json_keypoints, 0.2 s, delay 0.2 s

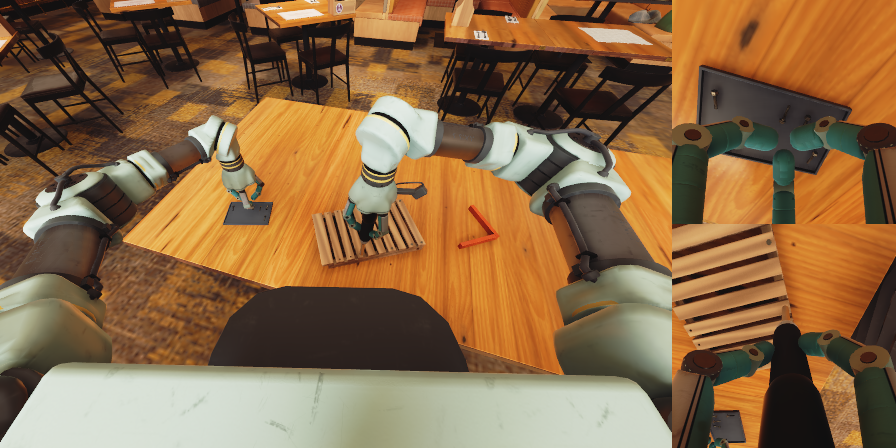R 404 -60 171, -1 3 -100, -87 49 3, 22, tips 0 -17 145, 23 9 146, -13 9 146. L 585 296 42, 0 0 -100, 74 -67 0, 12, tips 0 14 133, 12 -7 133, -12 -7 133. Base. Camera 99 3 598, 58 1 -81, 2 -100 0
{"right": {"points": [405.6, -64.2, 291.1, 422.5, -70.7, 170.7, 386.1, -50.0, 171.7], "thumb": [0.0, -16.7, 145.4], "index": [23.0, 8.6, 146.2], "middle": [-12.9, 8.9, 146.0]}, "left": {"points": [585.4, 295.3, 162.3, 597.0, 284.7, 42.2, 573.1, 306.4, 42.3], "thumb": [0.0, 14.3, 132.8], "index": [12.1, -6.9, 132.8], "middle": [-12.1, -7.3, 132.9]}, "base": [0.0, 0.0, 0.000]}

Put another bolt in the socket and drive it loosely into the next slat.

{"right": {"points": [405.6, -64.1, 287.8, 415.9, -67.3, 167.5, 392.4, -54.0, 168.1], "thumb": [1.0, 0.3, 136.5], "index": [-8.1, -5.5, 127.4], "middle": [11.0, -3.3, 130.2]}, "left": {"points": [585.5, 295.3, 162.2, 597.1, 284.6, 42.1, 573.2, 306.3, 42.2], "thumb": [0.0, 14.4, 132.8], "index": [12.2, -7.0, 132.8], "middle": [-12.2, -7.4, 132.9]}, "base": [0.0, 0.2, 0.000]}
